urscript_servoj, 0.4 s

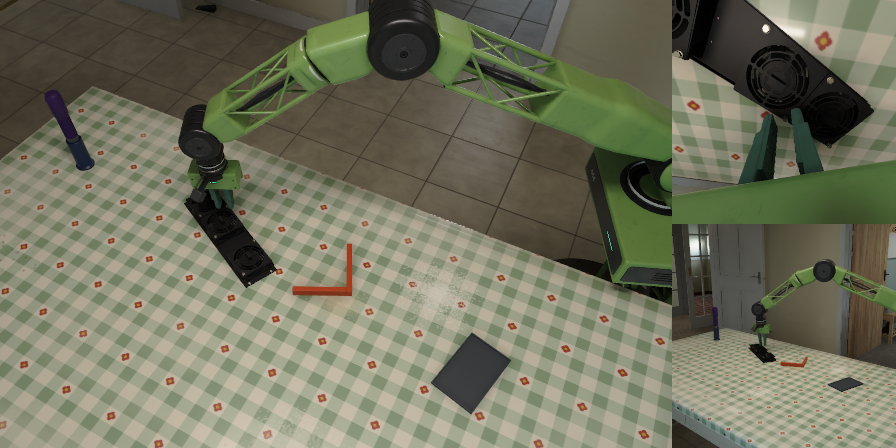R joints -5 62 65 -1 57 95, 1071 88 36, -5 -2 -100, 100 2 -5, 20. Torso joints 605. Base. Camera 717 953 1084, 6 -62 -78, -100 -10 0
servoj([-0.0898, 1.0760, 1.1271, -0.0182, 0.9891, 1.6533])
rq_move(206)
set_torso([0.605])
set_base([0.000, 0.000, 0.0000])

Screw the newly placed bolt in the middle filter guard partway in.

servoj([-0.0890, 1.0737, 1.1330, -0.0230, 0.9905, 0.9979])
